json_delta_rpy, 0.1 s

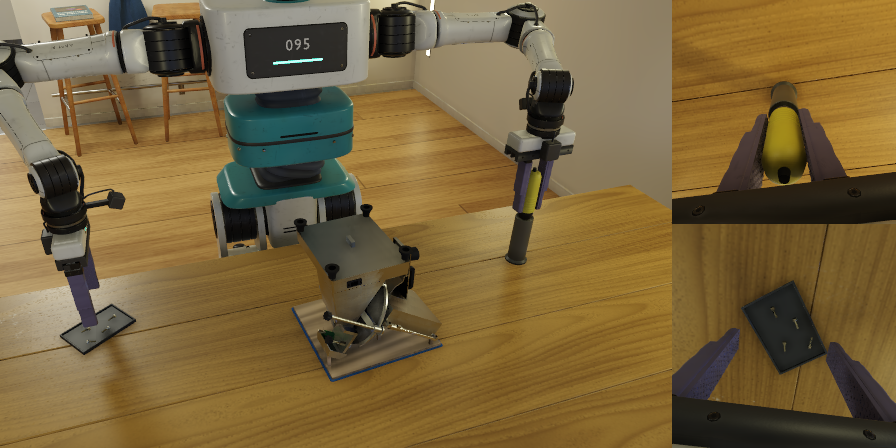R 316 -450 69, 0 0 -100, 100 2 0, 100. L 348 445 145, 0 0 -100, -2 100 0, 34. Base. Camera 1229 -258 753, -81 25 -53, 30 96 0

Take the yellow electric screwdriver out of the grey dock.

{"right": {"position": {"x": 0.0, "y": 0.0, "z": -0.5}}, "left": {"grip": 0.19}}
